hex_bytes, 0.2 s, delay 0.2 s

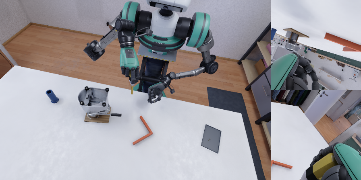R 15 497 441, 1 99 -16, 23 -16 -96, 26, tips 15 23 124, 23 65 125, 7 64 125, -10 44 56, -22 42 51. L 148 714 453, -18 -25 -95, 85 -53 -2, 0, tips 17 -41 106, 19 -53 107, 7 -45 63, -10 -43 56, -22 -42 51. Base. Camera 851, 4 80 60, 100 -5 0

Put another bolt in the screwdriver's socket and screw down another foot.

85E802825800800800E1D80080080080080080080080080080080080080080080077D7458427499386E8FFF800800800800800800800800800800800800800800800800800800
